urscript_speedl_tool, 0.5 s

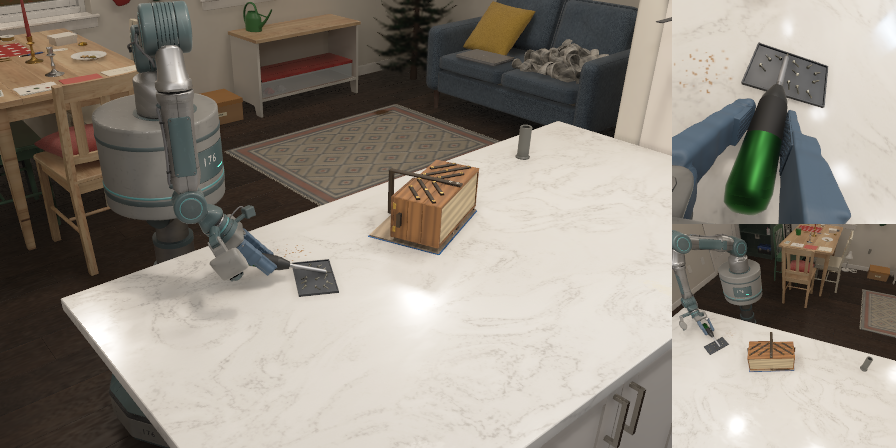R -170 866 1415, 66 74 11, 17 0 -99, 36. Base. Camera 1674, -1 47 88, 100 1 0

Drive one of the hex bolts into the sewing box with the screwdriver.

speedl(in_tool([-0.002, -0.002, 0.008, 0.00, 0.00, 0.00]), a=5)
rq_move(255)
set_base([0.000, 0.000, 0.000])
